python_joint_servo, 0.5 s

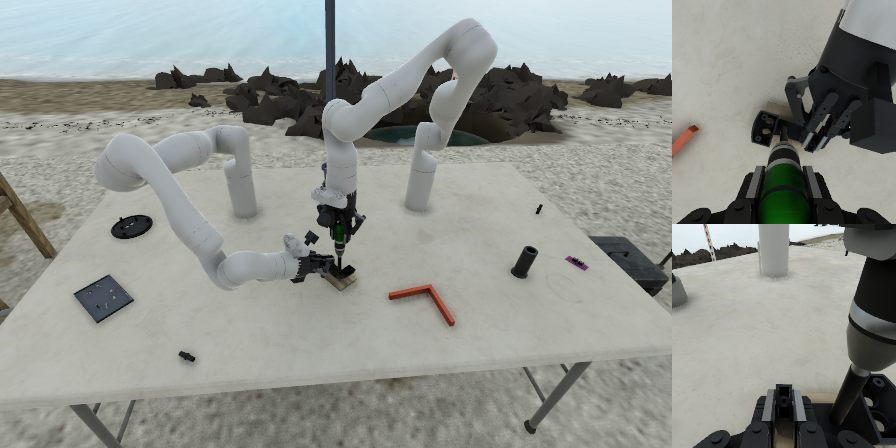R joints -19 74 -46 92 -11 57 125, 394 -50 53, -54 70 -47, 79 61 1, 12. L joints 16 42 -50 87 34 68 143, 419 -13 176, 1 1 -100, -57 -82 -1, 30. Camera 1085 -98 741, -78 9 -62, 9 100 2
right.servo_j([-0.328, 1.292, -0.800, 1.603, -0.193, 0.988, 2.187])
right.gripper.move(0.012)
left.servo_j([0.272, 0.732, -0.871, 1.512, 0.597, 1.180, 2.501])
left.gripper.move(0.030)

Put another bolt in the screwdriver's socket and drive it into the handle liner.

right.servo_j([-0.323, 1.294, -0.796, 1.599, -0.192, 0.992, 2.182])
right.gripper.move(0.000)
left.servo_j([0.264, 0.717, -0.882, 1.499, 0.583, 1.205, 2.513])
left.gripper.move(0.021)
